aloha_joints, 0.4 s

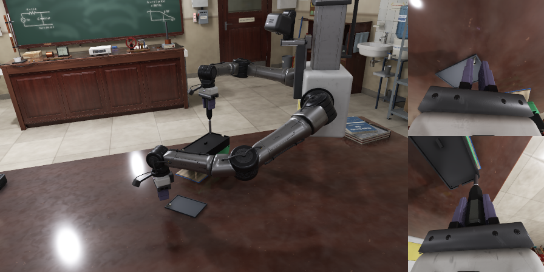R joints 97 21 -85 91 96 -97 19, 535 -49 270, 0 0 -100, 79 -62 0, 28. L joints 62 41 -51 55 62 -94 38, 640 456 63, 0 1 -100, 52 -85 -1, 14. Torso joints 255. Base. Camera 233 1435 779, 20 -89 -41, -98 -20 -6
[1.083, 0.715, -0.886, 0.960, 1.079, -1.637, 0.658, 0.15, 1.687, 0.375, -1.483, 1.594, 1.680, -1.699, 0.326, 0.30, 0.255, 0.000, 0.000, 0.000]

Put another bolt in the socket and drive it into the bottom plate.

[1.081, 0.719, -0.885, 0.968, 1.080, -1.639, 0.663, 0.15, 1.675, 0.376, -1.491, 1.601, 1.671, -1.688, 0.334, 0.00, 0.254, 0.000, 0.000, 0.000]
